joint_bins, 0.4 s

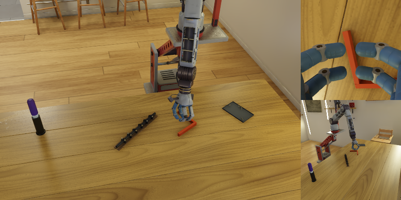R joints 21 55 107 15 -1 129, 777 -215 77, 31 -12 -94, -92 -28 -27, 11, tips 18 -14 130, 18 14 131, -18 14 130, -18 -14 131. Torso joints 531. Base. Camera 1802 -615 1125, -75 17 -64, 22 98 1

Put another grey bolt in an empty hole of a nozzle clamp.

120 127 135 149 115 101 24 128 128 128 128 128 128 128 128 128 128 128 128 128 128 128 128
